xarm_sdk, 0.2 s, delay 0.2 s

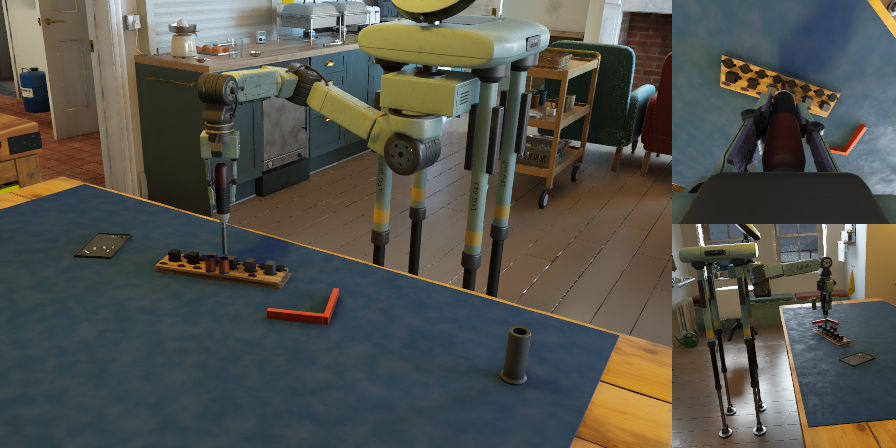R 587 -310 191, 0 1 -100, -58 81 0, 30. Base. Camera 1690 680 707, -79 -49 -37, -53 85 2
arm.set_servo_cartesian([587.4, -310.2, 191.3, 179.8, 0.4, -144.5])
arm.set_gripper_position(213)
base.move(0.0, 0.0, 0.0)

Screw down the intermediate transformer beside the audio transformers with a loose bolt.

arm.set_servo_cartesian([589.3, -309.9, 182.7, 179.8, 0.5, -144.5])
arm.set_gripper_position(5)
